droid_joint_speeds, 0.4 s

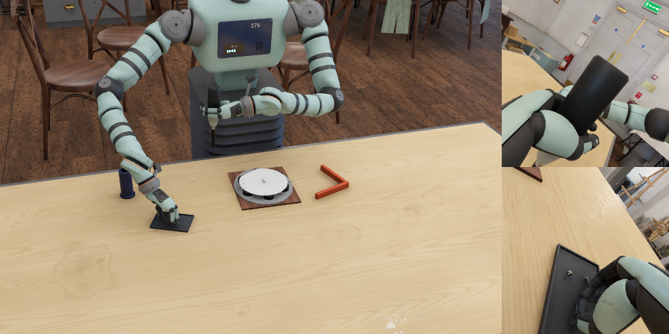R joints 38 59 -49 71 103 -41 -25, 538 -354 0, 0 1 -100, 80 59 1, 0, tips 14 33 90, 16 44 91, 5 36 61. L joints 46 13 -50 100 92 -41 59, 337 -196 259, -64 -76 -15, -77 64 4, 0, tips 13 -36 103, 20 -50 103, 5 -42 103. Torso joints 265. Base. Camera 1899 -516 1050, -81 24 -53, 28 96 2

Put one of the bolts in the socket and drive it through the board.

[0.00, 0.00, 0.00, 0.00, 0.00, 0.00, 0.00, 1.00, 0.000, 0.000, 0.000, 0.000, 0.000, 0.000, 0.000, 0.000, -0.004, 0.00, 0.00, 0.00, 0.00, 0.00, 0.00, 0.00, 1.00, 0.000, 0.000, 0.000, 0.001, 0.003, -0.001, 0.000, 0.000, 0.000, 0.000, 0.000, 0.000, 0.000]
